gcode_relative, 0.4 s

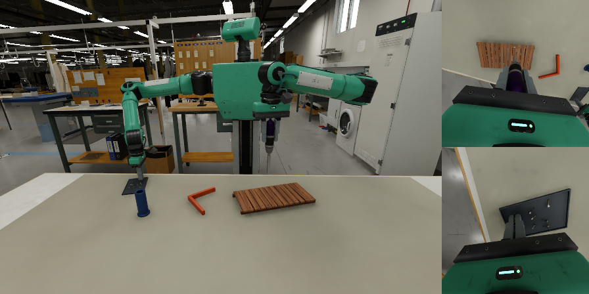R 447 -484 25, 1 0 -100, 96 27 0, 2. L 596 137 293, 0 0 -100, 28 -96 0, 29. Base. Camera 1316 118 515, -92 -20 -33, -19 98 -4

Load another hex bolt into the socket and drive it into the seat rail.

T1 G91 G1 X17.0 Y36.7 Z57.1 A6.3 B4.1 C0.2 S2.8
T2 G91 G1 X11.8 Y-22.6 Z5.2 A-0.2 B-0.1 C-1.5 S0.3
